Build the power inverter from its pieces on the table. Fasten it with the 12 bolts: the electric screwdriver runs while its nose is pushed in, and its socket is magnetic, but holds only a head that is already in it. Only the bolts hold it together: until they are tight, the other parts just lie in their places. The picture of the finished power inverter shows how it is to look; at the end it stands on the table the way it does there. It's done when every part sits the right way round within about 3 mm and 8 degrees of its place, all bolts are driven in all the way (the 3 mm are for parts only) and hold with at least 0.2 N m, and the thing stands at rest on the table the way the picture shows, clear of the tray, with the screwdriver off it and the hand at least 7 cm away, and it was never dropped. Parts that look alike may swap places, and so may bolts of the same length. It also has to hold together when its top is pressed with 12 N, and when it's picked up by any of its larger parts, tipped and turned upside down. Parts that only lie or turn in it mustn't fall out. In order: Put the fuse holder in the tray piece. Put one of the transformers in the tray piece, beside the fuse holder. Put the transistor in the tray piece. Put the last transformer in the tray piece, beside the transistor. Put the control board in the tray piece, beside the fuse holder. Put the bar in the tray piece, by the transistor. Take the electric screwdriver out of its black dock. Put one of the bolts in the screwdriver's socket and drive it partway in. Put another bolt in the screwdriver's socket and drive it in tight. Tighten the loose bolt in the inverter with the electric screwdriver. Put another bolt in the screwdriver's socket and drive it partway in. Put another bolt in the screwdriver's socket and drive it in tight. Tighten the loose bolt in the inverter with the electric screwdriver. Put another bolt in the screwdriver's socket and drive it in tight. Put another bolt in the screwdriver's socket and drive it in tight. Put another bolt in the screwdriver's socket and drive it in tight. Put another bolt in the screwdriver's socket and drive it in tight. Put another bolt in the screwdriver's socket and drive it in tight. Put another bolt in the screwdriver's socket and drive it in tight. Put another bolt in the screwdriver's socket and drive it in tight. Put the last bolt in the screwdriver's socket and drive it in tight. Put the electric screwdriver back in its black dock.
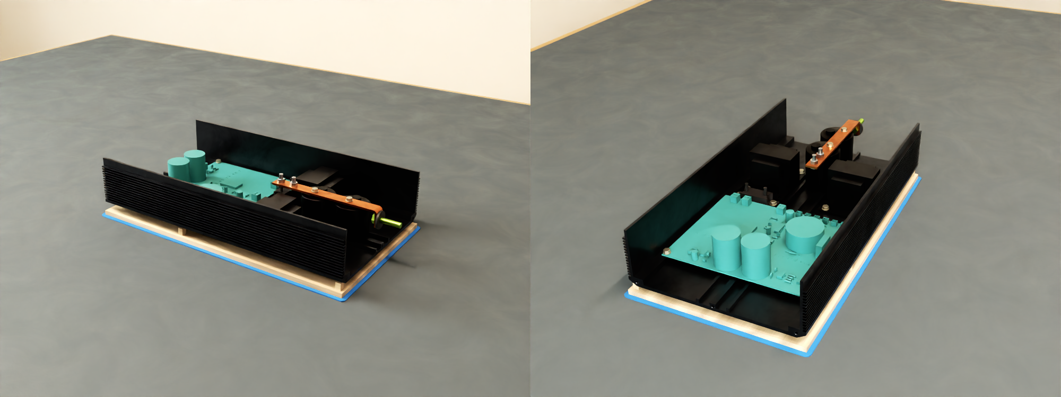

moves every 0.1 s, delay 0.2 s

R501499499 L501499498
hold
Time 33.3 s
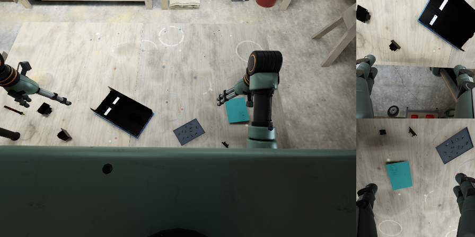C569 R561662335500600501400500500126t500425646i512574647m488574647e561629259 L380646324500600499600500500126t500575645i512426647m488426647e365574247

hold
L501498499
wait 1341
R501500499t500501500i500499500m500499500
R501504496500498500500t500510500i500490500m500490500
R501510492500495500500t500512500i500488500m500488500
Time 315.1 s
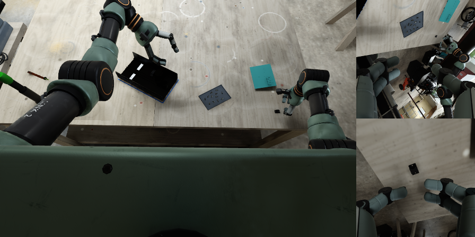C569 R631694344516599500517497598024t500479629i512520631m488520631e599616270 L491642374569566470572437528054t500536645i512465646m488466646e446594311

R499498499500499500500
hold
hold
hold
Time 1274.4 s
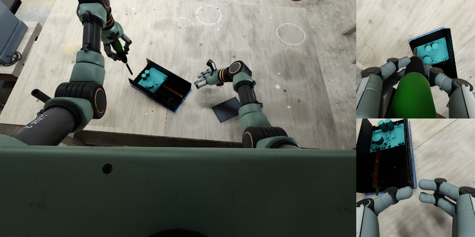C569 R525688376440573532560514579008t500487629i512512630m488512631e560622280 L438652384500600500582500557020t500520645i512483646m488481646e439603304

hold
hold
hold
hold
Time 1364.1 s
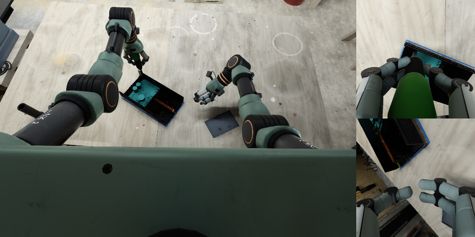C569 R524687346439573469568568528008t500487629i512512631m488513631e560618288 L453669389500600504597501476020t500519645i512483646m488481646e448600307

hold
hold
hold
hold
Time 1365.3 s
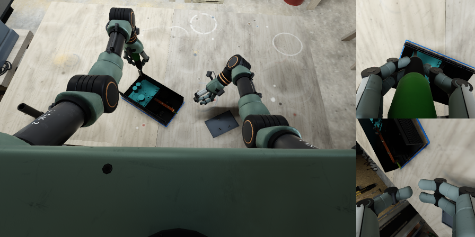C569 R524687346439573469568568528008t500487629i512512631m488513631e560618288 L453670389500600505597501476020t500519645i512483646m488481646e448600307

L499504497
hold
hold
hold
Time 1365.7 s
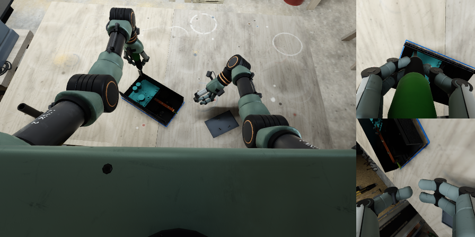C569 R524687346439573469568568528008t500487629i512512631m488513631e560618288 L453670389500600505597501476020t500519645i512483646m488481646e448600307

hold
hold
L500504497
hold
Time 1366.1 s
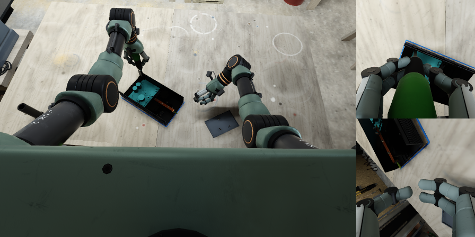C569 R524687346439573469568568528008t500487629i512512631m488513631e560618288 L453670389500600505597501476020t500519645i512483646m488481646e448600307

hold
L499504498
hold
L499504497
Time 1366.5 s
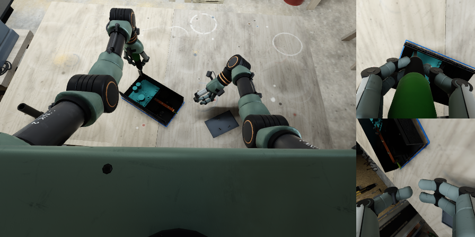C569 R524687346439573469568568528008t500487629i512512631m488513631e560618288 L453670389500600505597501476020t500519645i512483646m488481645e448600307

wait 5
L500505497
hold
L499504497
hold
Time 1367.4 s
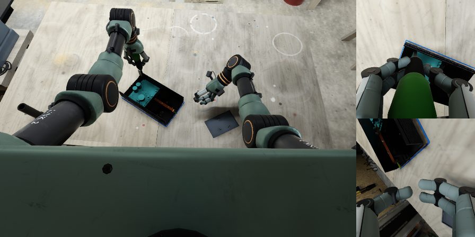C569 R524687346439573469568568528008t500487629i512512631m488513631e560618288 L453670389500600505597501476020t500519645i512483646m488481646e448600307

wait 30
R500499499500501500500t500501500m500499499
R504500497498504497500t500503499i500498499m500498499 L500503497
R509502494495507493500t500505498i500496498m500496498 L500502498
R517506488491514488500t500507496i500494497m500494497 L500498498
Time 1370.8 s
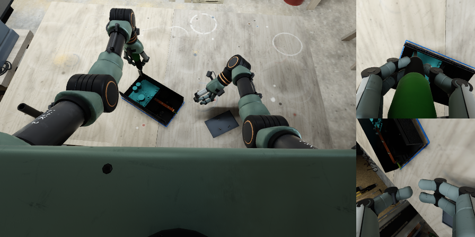C569 R525687345440574470570567525007t500488629i512512630m488512630e560618287 L453670389500600505597501476020t500519645i512483646m488481646e448600307

R524509483487521482500t500505497 L500492498
R529510480486525479500t500497503i500502502m500501502 L500484498
R532510478486529476500t500495504 L500472498i500523489
R533511476487532476500i500503502m500503502 L503468494499499497500
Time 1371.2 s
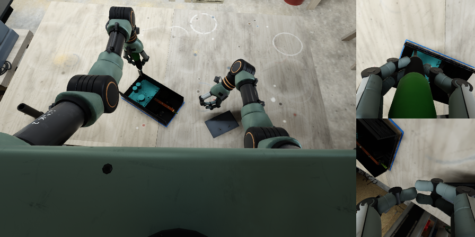C569 R535691339451583472587549493000t500493627i512507628m488507628e562623276 L453667388500600504597501476020t500519645i512483646m488481646e448601305

R534512476488533476500 L508472490497497494500
R534512478490533476500t500499500 L515483487494494490500
R533513480492533477500 L522495484491492486500
R530512481494530479500 L526502482488491483500
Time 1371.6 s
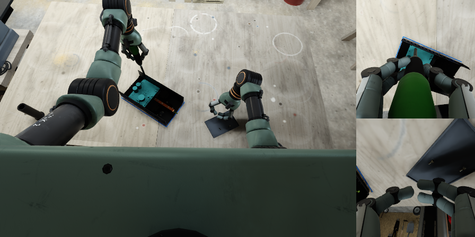C569 R550696330471593476582512444004t500489630i512510630m488510631e565628265 L457657386509600500598491480020t500519645i512483646m488481646e448602305

R525510483496526482500 L528504480487490481500
R517506487498518488500 L527505479487489481500
R511503491499511493500 L527506477486488482500
R505501496499505496500 L527507478485488483500
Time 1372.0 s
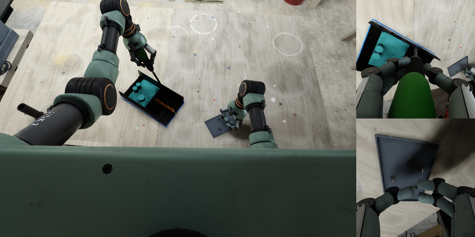C569 R561701323486597479555490417005t500488630i512510630m488510631e567629256 L469659377536592486593464499020t500519645i512483646m488481646e446602305

L526508480485489483500
R499499499500500500500 L527508480484489484500
L527507480484488485500
L525505481486489486500
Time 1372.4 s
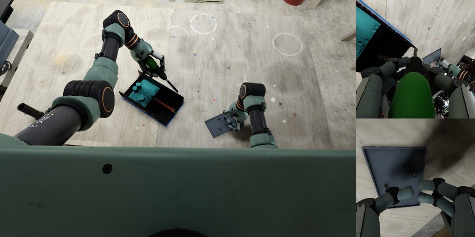C569 R563701322489597479551487415005t500488630i512510630m488510631e567629256 L482663368561575474579445526020t500519645i512483646m488481646e444604304

L521504481487491487500
L514502486490494491500
L508500492495496495500
L504499496498498498500
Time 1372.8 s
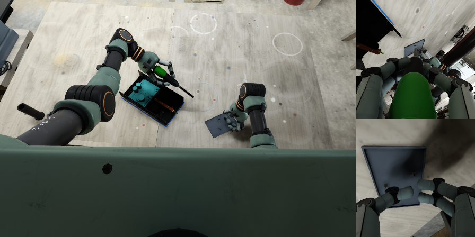C569 R563701322489597479551487415005t500488630i512510630m488510631e567629256 L492665361577557471564439547020t500519645i512483646m488481646e444606302

hold
hold
hold
hold
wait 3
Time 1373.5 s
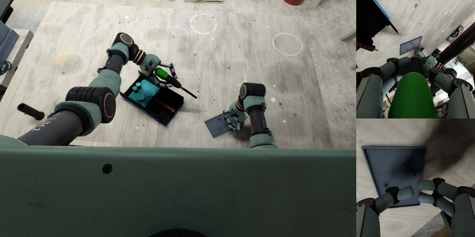C569 R563701322489597479551487415005t500488630i512510630m488510631e567629256 L493665361578555471562438549020t500519645i512483646m488481646e445606301

Lm500527488
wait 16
R500501499
R500503499
R500507498
R500511497
R501513497500499500500
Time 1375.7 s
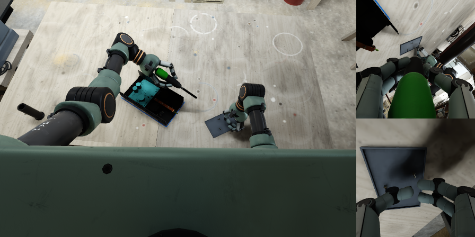C569 R563703322489597478551487415005t500488630i512510630m488510631e567629256 L493665361578555471562438549020t500519645i512483646m488481646e445606301

R501512498
R500509499
R500505499
R500502499
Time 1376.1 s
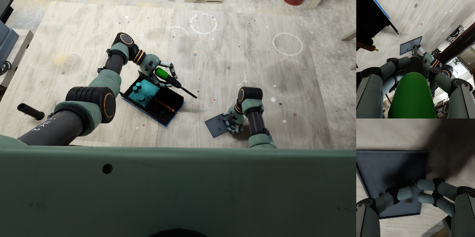C569 R563709321489597478552487415005t500488630i512510630m488510631e567629257 L493665361578555471562438549020t500519645i512483646m488481646e445606301

hold
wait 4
R500500499
R500502499
R500502499
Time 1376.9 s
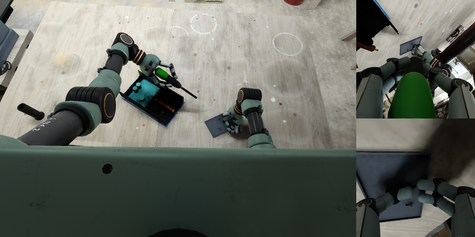C569 R563710321489597478552487415005t500488630i512510630m488510631e567629258 L493665361578555471562438549020t500519645i512483646m488481646e445606301

R500502499t500502500i500499501m500498500
Rt500505500i500496501m500495500
R500501498
Rt500504500i500496501m500495500
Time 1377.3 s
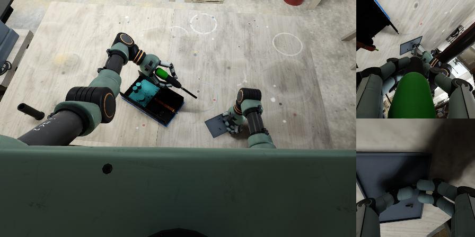C569 R563710322489597478552487415002t500490629i512509630m488509631e567629258 L493665361578555471562438549020t500519645i512483646m488481646e445606302

Rt500501499i500499500m500499499
Rt500502498i500499499m500498498
Ri500498500m500498499
Rt500502499
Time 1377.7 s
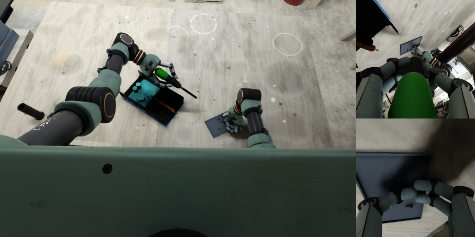C569 R563710321489597478552487415000t500494629i512505629m488505630e566629258 L493665361578555471562438549020t500519645i512483646m488481646e445606302

hold
hold
hold
R500496499
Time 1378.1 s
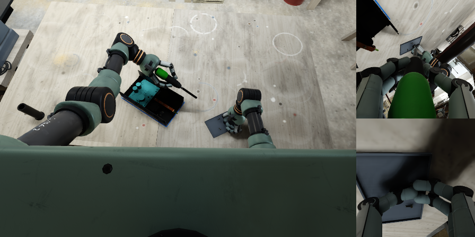C569 R563710321489597478552487415000t500494628i512505629m488504630e566629258 L493665361578555471562438549020t500519645i512483646m488481646e445606302

R499491499
R499485499
R500480498m500498499
R500478498
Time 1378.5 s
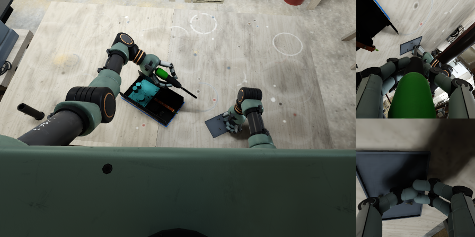C569 R563707321489597478552487415000t500494628i512504630m488504630e566629256 L493665361578555471562438549020t500519645i512483646m488481646e445606301

R500480498
R500487499
R500495499
hold
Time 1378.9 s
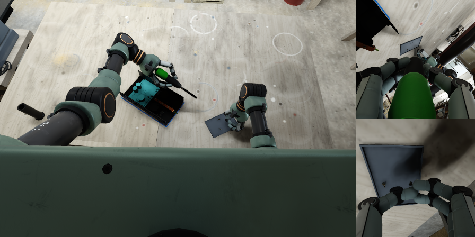C569 R563699321489597478552487415000t500494628i512504630m488504630e567630255 L493665361578555471562438549020t500519645i512483646m488481646e445606302

hold
hold
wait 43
R497498501501497502500
R494497504501492505500
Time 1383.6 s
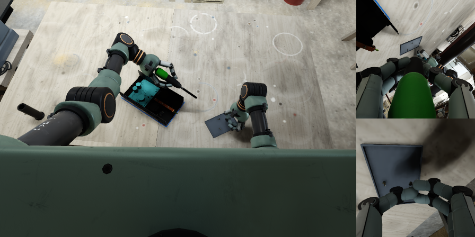C569 R563699321489597478552487415000t500494628i512504630m488504630e567630255 L493665361578555471562438549020t500519645i512483646m488481646e445606301

R488496508501484510500
R482495513502475516500
R477494518505468520500
R475493520507465523500
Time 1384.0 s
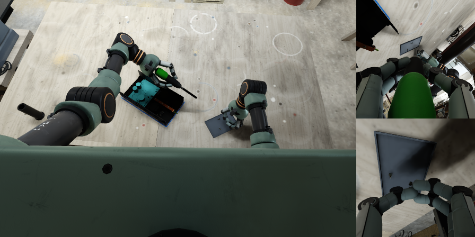C569 R558698325480595476571497430000t500494628i512504630m488504630e567629260 L493665361578555471562438549020t500519645i512483646m488481646e445606302

R474493520509465524500
R474492520511466525500
R474493520513468525500
R474493520515469525500
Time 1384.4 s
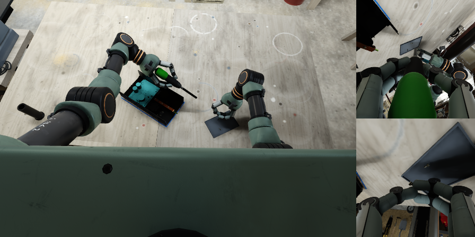C569 R546696334460587472591534476000t500494628i512504630m488504630e566625272 L493665360578555471562438549020t500519645i512483646m488481646e445606301

R475493519516471524500
R476493517517474522500
R482494512513481517500t500502499
R490496507508489510500
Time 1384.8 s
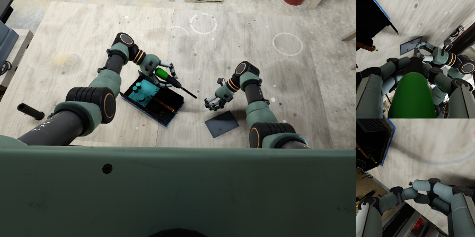C569 R535693342444577469573564524000t500494628i512504630m488504630e564619285 L493665360578555471562438549020t500519645i512483646m488481646e445607301

R496497502505495505500t500503499i500498499m500498499
R499498499
Rt500504498m500497498
Ri500497498m500496498
